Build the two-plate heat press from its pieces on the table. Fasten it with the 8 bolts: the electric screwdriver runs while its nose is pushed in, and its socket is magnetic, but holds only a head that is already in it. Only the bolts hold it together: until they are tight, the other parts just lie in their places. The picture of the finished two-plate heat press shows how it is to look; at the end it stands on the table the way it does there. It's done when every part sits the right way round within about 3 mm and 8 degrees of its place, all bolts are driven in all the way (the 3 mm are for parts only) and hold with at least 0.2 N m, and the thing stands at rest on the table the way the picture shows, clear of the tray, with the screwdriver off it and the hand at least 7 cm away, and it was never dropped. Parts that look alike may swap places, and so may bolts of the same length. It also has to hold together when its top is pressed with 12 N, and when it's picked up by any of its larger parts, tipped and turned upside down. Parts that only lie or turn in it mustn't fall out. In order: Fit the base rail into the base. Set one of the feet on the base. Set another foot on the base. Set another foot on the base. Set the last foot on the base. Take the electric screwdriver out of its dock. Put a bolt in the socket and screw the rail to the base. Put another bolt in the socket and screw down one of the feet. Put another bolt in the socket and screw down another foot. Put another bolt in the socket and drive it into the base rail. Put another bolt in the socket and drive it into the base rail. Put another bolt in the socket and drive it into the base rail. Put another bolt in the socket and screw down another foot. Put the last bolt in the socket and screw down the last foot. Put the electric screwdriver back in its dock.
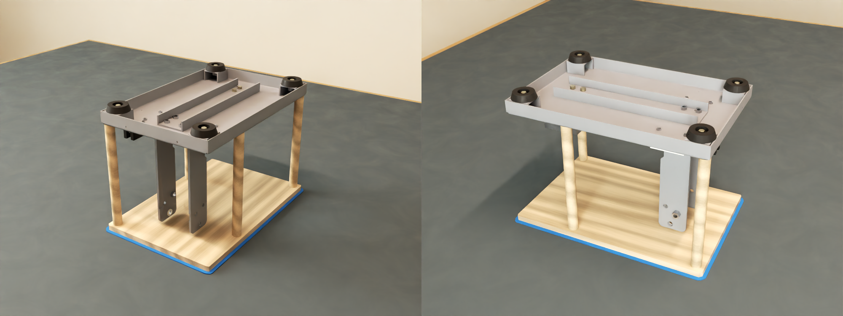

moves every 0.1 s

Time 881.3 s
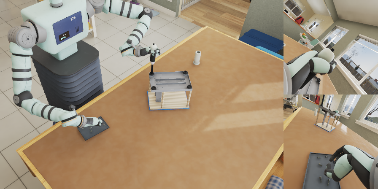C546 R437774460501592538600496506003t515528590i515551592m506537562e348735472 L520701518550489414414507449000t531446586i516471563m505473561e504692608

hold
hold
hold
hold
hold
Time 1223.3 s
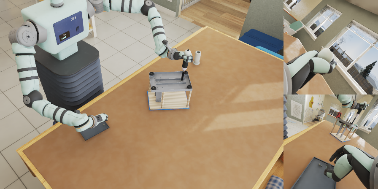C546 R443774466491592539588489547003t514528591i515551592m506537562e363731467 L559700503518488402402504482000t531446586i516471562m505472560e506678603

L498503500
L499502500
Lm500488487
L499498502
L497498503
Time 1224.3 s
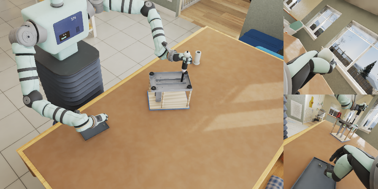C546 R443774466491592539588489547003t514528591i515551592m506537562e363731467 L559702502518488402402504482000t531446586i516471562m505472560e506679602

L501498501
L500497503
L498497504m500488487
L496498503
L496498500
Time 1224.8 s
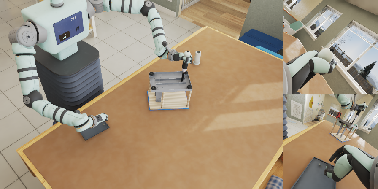C546 R443774466491592539588489547003t514528591i515551592m506537562e363731467 L559702503518488402402504482000t531446586i516471562m504472560e506679603

L497499498
L499499497
L501499498m501488487
L502498500
L501497503
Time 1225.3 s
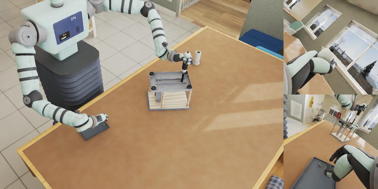C546 R444774466491592539588489547003t514528591i515551592m506537562e363731467 L559702502517488402402504482000t531446586i516471562m505472560e506679602

L499497504
L497498504
L495498502500500500500
L495498499
L498498497
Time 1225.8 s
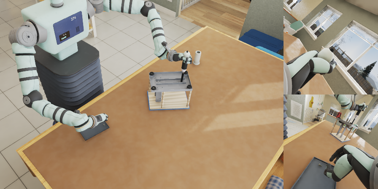C546 R443774466491592539588489547003t514528591i515551592m506537562e363731467 L558702503518488402402504482000t531446586i516471562m505472560e506679603

L500497497
L501497499
L501498502
L500498503m500488487
L498498503
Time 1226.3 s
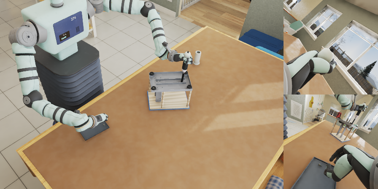C546 R443774466491592539588489547003t514528591i515551592m506537562e363731467 L559703503518488402402504482000t531446586i516471562m505472560e506680602

L496498502
L496497500
hold
L499498499
hold
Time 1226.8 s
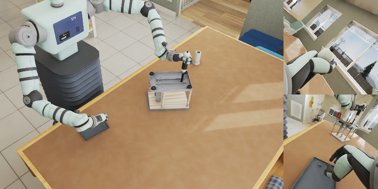C546 R443774466491592539588489547003t514528591i515551592m506537562e363731467 L558703502518488402402504482000t531446586i516471562m505472560e506680603

hold
L499498501
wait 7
L499499500
L499501500
L498503501
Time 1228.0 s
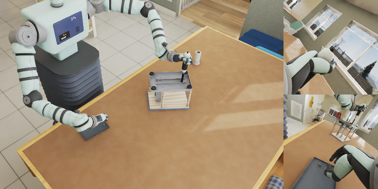C546 R443774466491592538588489547003t514528591i515551592m506537562e363731467 L559703502518488402402504482000t531446586i516471562m505472560e506680602

L499505501
hold
hold
L499502501
Lm499488487
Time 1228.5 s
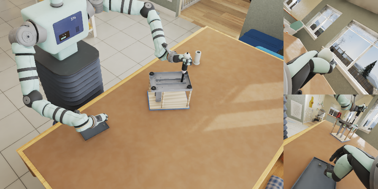C546 R443774466491592539588489547003t514528591i515551592m506537562e363731467 L559704502518489402402504482000t531446586i516471562m505472560e506681602

hold
L499502501e498514502
L499503501
L500504502
Lm500488486
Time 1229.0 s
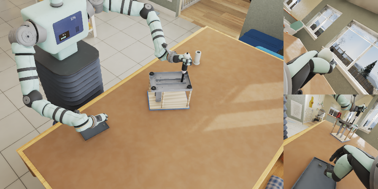C546 R443774466491592539588489547003t514528591i515551592m506537562e363731467 L559705502518489402402504482000t531446586i516471562m504472560e506684603

hold
L499504501
Lm501488486
hold
hold
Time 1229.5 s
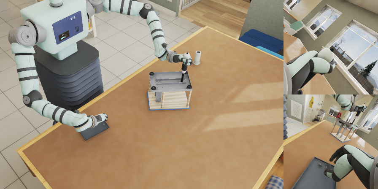C546 R443774466491592539588489547003t514528591i515551592m506537562e363731467 L558705502518489402402504482000t531446586i517471562m505472560e506684603

hold
hold
hold
hold
hold
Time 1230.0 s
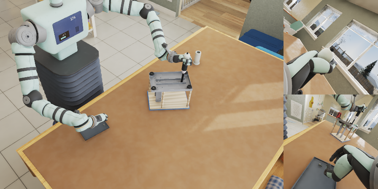C546 R443774466491592539588489547003t514528591i515551592m506537562e363731467 L559705502518489402402504482000t531446586i517471562m505472560e506684603

L499504501
Lm499488486
hold
hold
hold
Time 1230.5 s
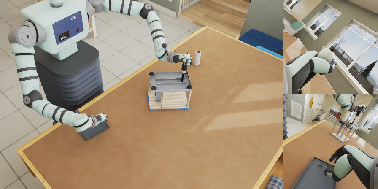C546 R443774466491592539588489547003t514528591i515551592m506537562e363731467 L559705502518489402402504482000t531446586i517471562m504472560e506684603

hold
hold
L499504501
hold
Lm500488486
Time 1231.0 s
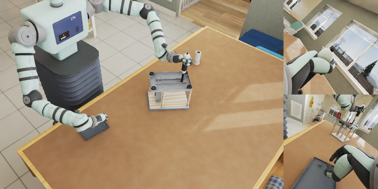C546 R443774466491592539588489547003t514528591i515551592m506537562e363731467 L558705502518489402402504482000t531446586i517471562m504472560e505684603

hold
L499504501
hold
hold
Lm501488486
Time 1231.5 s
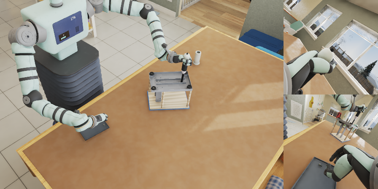C546 R443774466491592539588489547003t514528591i515551592m506537562e363731467 L558705502518489402402504482000t531446586i517471562m504472560e505684603

L499504501
hold
hold
hold
L499504501
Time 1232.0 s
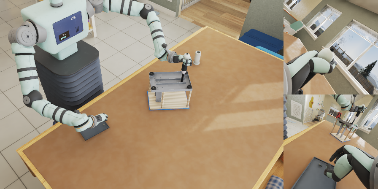C546 R443774466491592539588489547003t514528591i515551592m506537562e363731467 L558705502518489402402504482000t531446586i517471562m505472560e505684603

hold
Lm500488486
hold
L500504501i500491479
Lm499488486
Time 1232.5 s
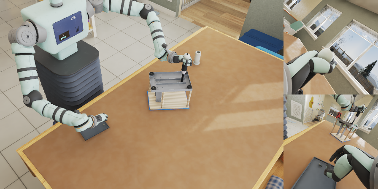C546 R443774466491592539588489547003t514528591i515551592m506537562e363731467 L559705502518489402402504482000t531446586i516471562m505472560e505684603

L499504501
Li501491479
hold
hold
hold
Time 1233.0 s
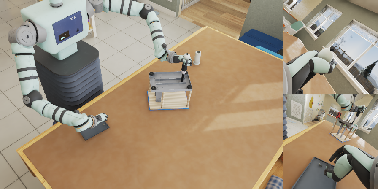C546 R443774466491592539588489547003t514528591i515551592m506537562e363731467 L558705502518489402402504481000t531446586i516471562m504472560e505684602

hold
hold
hold
Lm501488487
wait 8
Lm499489486
hold
Li502491479
hold
hold
hold
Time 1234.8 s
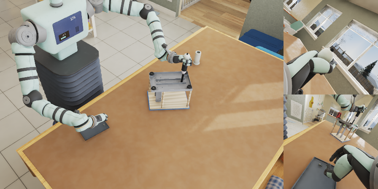C546 R443774466491592539588489547003t514528591i515551592m506537562e363731467 L559705502518489402402504482000t531446586i517471562m504472560e505684603

Li501491479
Lm500488486
hold
hold
hold
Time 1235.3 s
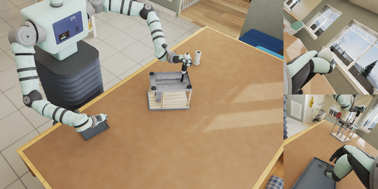C546 R443774466491592539588489547003t514528591i515551592m506537562e363731467 L559705502518489402402504482000t531446586i517471562m504472560e505684603

hold
hold
Lm501488486
hold
hold
hold
L499504501
hold
Lm500488486
hold
hold
hold
Lm499488486
hold
hold
hold
hold
hold
hold
hold
hold
Lm500488486
hold
hold
hold
hold
hold
hold
Lm501488486
Li500491479
hold
hold
Li501491479
hold
Lm500488486
hold
hold
hold
hold
Lm499488486
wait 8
Lm500488486
hold
hold
hold
Lm501488486
hold
hold
hold
hold
Li502491479
hold
Lm500488486
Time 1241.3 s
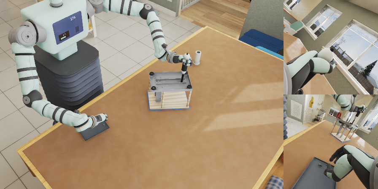C546 R443774466491592539588489547003t514528591i515551592m506537562e363731467 L559705502518489402402504482000t531446586i517471562m505472560e505684603

Li501491479
hold
hold
Lm499488486
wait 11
Lm500488487
hold
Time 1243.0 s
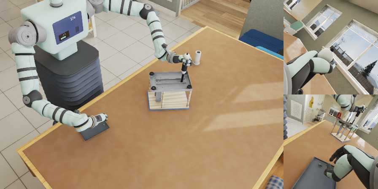C546 R443774466491592539588489547003t514528591i515551592m506537562e363731467 L558705502518489402402504482000t531446586i517471562m504472560e505684603

hold
hold
Lm501488486
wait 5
Li500491479m500488486
L499505501
Lm499488486
R500501502 L499504502
R499506505 L500501501i501491479
R498510508 L500498501
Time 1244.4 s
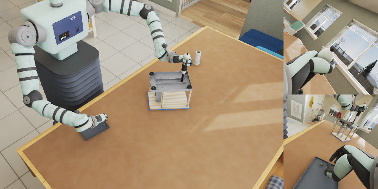C546 R443776467491592539588489547003t514528591i515551592m506537562e363731468 L559705502518489402402504482000t531446586i516471562m504472560e505684603

R497513510499500499500 L499494502
R496513509 L498489502
R497511506 L499481501
R498509503 L498476501
R498508502 L497480501
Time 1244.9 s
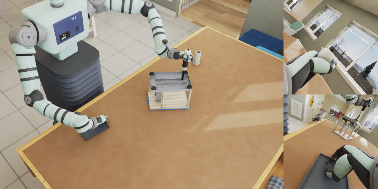C546 R442783470492592538588489547003t515529590i515551592m506537562e361734471 L559698503518488402402504482000t531446586i516471562m504472560e506681605

R498506501 L498486500
Lm501488486
hold
Rt499497503
Li502491479
Rt498496504
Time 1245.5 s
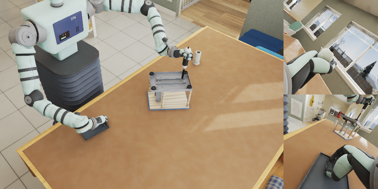C546 R442783470492592538588489547001t516530588i515551591m506537562e362734471 L558696502518488402402504482000t531446586i516471562m505472560e506679605

hold
Rt497496505
Rt498497504i500499501
Rt499499502i500499500
Rt499502500i501496498m500500498 Lm500488487
Rt499504499i501494497m500500497
Rt499504499
R499501502m500500497 Li501491479
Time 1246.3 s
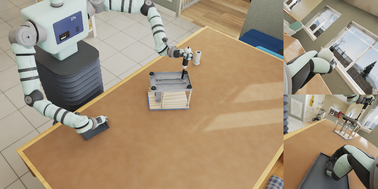C546 R442783470492592538588489547000t516532588i516547590m506537560e362734471 L559696502518488402402504482000t531446586i517471562m505472560e506679605

Rt499503500m500500497
Ri501497499
Rm500500497
Rt500502500i500497500
Rt500502500m500500498
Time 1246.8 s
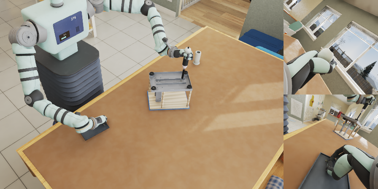C546 R442783470492592538588489547000t515535588i517544589m506537555e362734471 L559696502518488402402504482000t531446586i516471562m505472560e506679605

Rt500503500i500497499m500500498
hold
Ri501497499m500501498
hold
hold
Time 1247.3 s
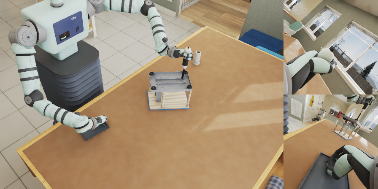C546 R442783470492592538588489547000t516535588i517544590m506538553e362734471 L559696502518488402402504482000t531446586i516471562m505472560e506679605

Rt500503499
R499500501500501501500 L496498501
R498497500500503502500 L490497501499499502500
R497495500499506504500i500496498 L481497501497499505500e501497501
R497498500497511506500i500496498 L467496502494498508500
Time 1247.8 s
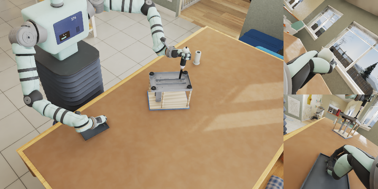C546 R442783470491592538589491544000t515535588i517544590m506538553e360734471 L556696503519487403402501481000t531446586i516471562m505472560e506678606

R496500499497515506500t500504499 L455496503492497510500
R499497501501497498500 L505498500502501498500
R500497502502490496500 L526499498
hold
Ri501495498
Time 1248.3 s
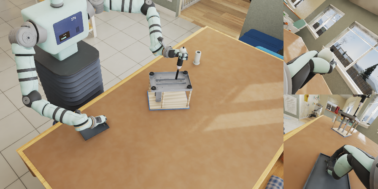C546 R442783470490592537591494540000t515535589i516544591m506538553e359734471 L553696503520485403402497481000t531446586i516471562m505472560e506679607

hold
hold
Rt501505498
hold
hold
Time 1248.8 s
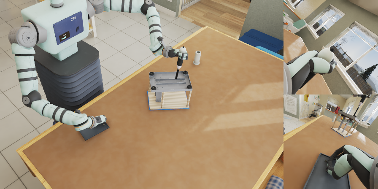C546 R441783470490592537591494540000t515535590i517544591m506538553e359734471 L552695503520485403402498481000t531446586i516471562m505472560e506679607

hold
R499499500500503500500t500503498i500496497m500499501 L495497501500499501500
R497499500500507501500t500501500i500499499m500499504 L489497502499499502500
R496498500499511501500t500496501i499504500m500498507 L480496502497499504500
R496498500499513501500t500498501i500502500m500499506 L470496502495498507500e500499499
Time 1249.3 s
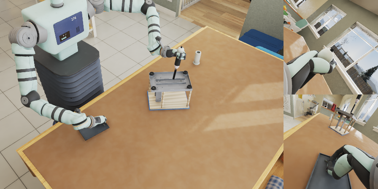C546 R441783470491592537594495534000t515535590i516544591m506537555e356735472 L550695503521484404402495479000t531446586i516471562m505472560e506679608

R496498499499514502500t500497501i500502501m500500505 L460495501493497509500
R496499499500515502500t500501500i500499500m499501504 L455494501492497509500
R496499499500514501500t500501500i500499500 L456495501492497509500
R497499499499511501500t500503498i500497498m500500501 L461496501493498509500e500505490
R497499499499512501500t501505497i501495497m500500497 L470496501494498507500
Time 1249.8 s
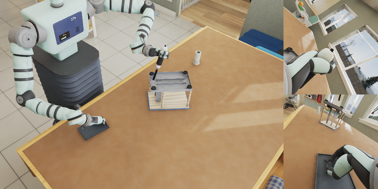C546 R440783469499593537600499506000t515534590i516546592m505537562e349737475 L527693505530475408406474476000t531446586i516471562m505472560e506680606

R496499500500516500500t501506497i501495497m500500497e489507513 L480496501496499504500
R497498500500517500500m500500497 L473497501495499506500
R498499501500518500500m500500497 L457498503492498510500
R498499501500518500500 L447499503490496512500m500489486e496513472
R498499501500518500500i501495498m500500497 L445499502489496512500
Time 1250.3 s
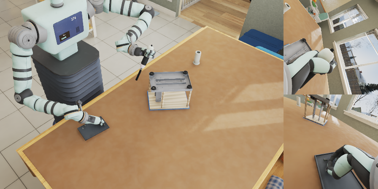C546 R439783469510593536597499474000t515535589i516544591m505537557e343741482 L508693506539468413413457477000t531446586i516471562m505472560e505685598

R499499501500518500500 L451508501489496513500
R499499501499518500500m500500498 L460520500488496514500e487526469
R499499502499518500500m500500498 L472534500488496514500
R500499502499518500500i500495497m500500498 L483544500489497513500e484535488
R500499502499515500500m500501498 L489549501489497513500
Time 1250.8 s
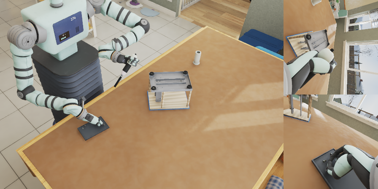C546 R439783469522593531582499443000t515535590i517544591m505537554e341746495 L490707506553462424428433483000t531446586i516471562m505472560e498700585

R499500502500510500500 L491550500489497513500e483532497
R499501501500505500500t501504498i501497498m500500501 L491550500490497513500
Rt500499499i500501499m500500503 L490550500490497514500m500488487e482527499
Rt500494500i499506500m500500505 L490550501490497514500
Rt500493501i499507501m500499507 L491550501490497513500e482524500
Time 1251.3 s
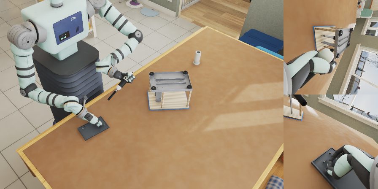C546 R439783469525593528576499435000t515534589i516545590m505537556e342747500 L486736506567461437447415496000t531446586i516471562m504472560e488717584

R500499501t500493502 L491547501491497513500
Rt499494502i499505502m500500504 L492543501492498513500i502491480e484519501
R499498501m500500502 L494533501493499510500
R499497502t499496502i499503501 L496521501496499507500
R499496502m500500501 L498510501
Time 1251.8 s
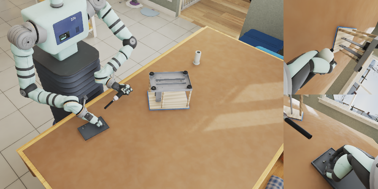C546 R439783469525593528576499435005t514527591i515552592m505536562e342748500 L483757507576465445463408507000t531446586i517471562m504472560e479727584

R499495501t500499501i500500499 L500502501500500502500
R499495501t500501499i500499499
Rt500502499i500498500 L499498501
L499498501500501501500
Ri500499500
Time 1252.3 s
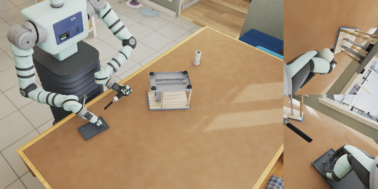C546 R439781469525593528576499435005t514527591i515552592m505536562e342748500 L483758507577466445464407507000t531446586i517471562m504472560e479727585

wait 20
Li501491480
hold
hold
hold
hold
hold
Lm501488488
hold
hold
